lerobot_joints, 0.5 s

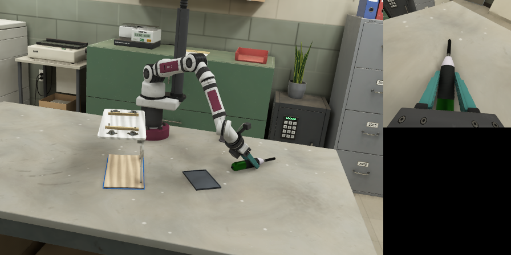R joints -48 65 78 44 63 32, 197 481 16, -50 50 -71, 71 70 0, 35. Camera 1778 473 669, -94 -15 -32, -19 98 9
{"j1.pos": -48.5, "j2.pos": 64.7, "j3.pos": 77.8, "j4.pos": 44.4, "j5.pos": 62.8, "j6.pos": 31.8, "grip.pos": 44}

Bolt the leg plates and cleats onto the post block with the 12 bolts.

{"j1.pos": -48.5, "j2.pos": 61.9, "j3.pos": 78.9, "j4.pos": 42.9, "j5.pos": 63.8, "j6.pos": 33.4, "grip.pos": 0}
